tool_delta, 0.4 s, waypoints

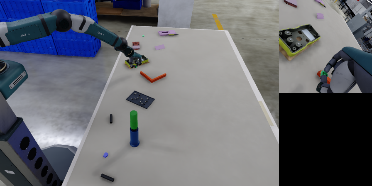R -24 727 1096, 1 100 -5, 80 2 60, 3, tips 18 33 106, 18 59 108, 6 44 66. Base. Camera 1551, 0 66 75, 100 0 0

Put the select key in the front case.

R497507501499499500497t500501499i501496498m500500500 B500500500
